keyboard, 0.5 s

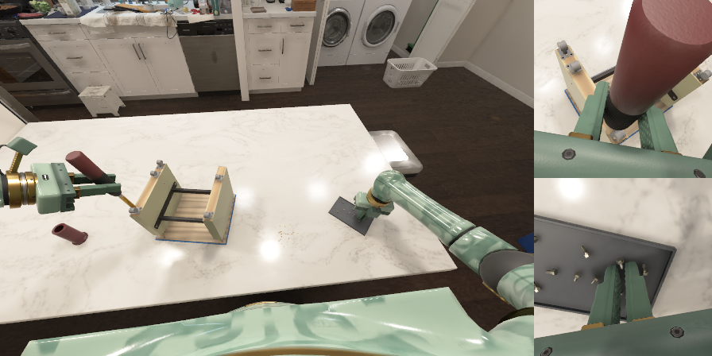R 362 665 327, 0 100 0, 97 0 -23, 7. L -379 377 274, 58 61 54, 69 0 -73, 29. Base. Camera 680, 0 79 61, 100 0 0

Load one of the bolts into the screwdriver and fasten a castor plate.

L> f5 w1 x29
